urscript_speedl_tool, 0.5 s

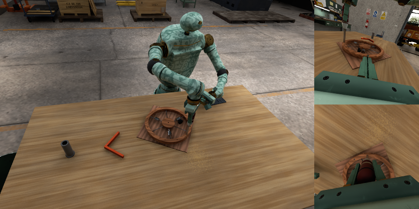R 238 692 667, 10 99 -6, -50 0 -87, 35. L 344 789 923, -83 9 -56, -56 0 83, 2. Base. Camera 1631, 4 66 75, 100 -6 0

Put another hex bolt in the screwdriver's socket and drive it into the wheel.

speedl(in_tool([0.000, 0.000, 0.000, 0.00, 0.00, 0.00]), a=5) # right
rq_move(198) # right
speedl(in_tool([0.000, 0.000, 0.000, 0.00, 0.00, 0.00]), a=5) # left
rq_move(255) # left
set_base([0.000, 0.000, 0.000])
